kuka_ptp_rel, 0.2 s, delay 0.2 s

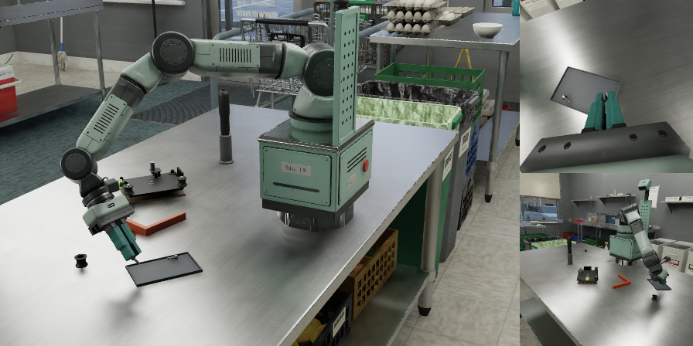R joints -38 77 24 66 13 63 50, 233 459 53, -65 11 -75, 16 99 0, 8. Camera -629 1469 713, 44 -83 -35, -88 -47 -2

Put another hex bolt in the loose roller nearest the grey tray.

PTP_REL {A1 -3.14, A2 -2.82, A3 -3.37, A4 1.29, A5 -3.48, A6 -3.47, A7 1.47}
GRIP(6.8)
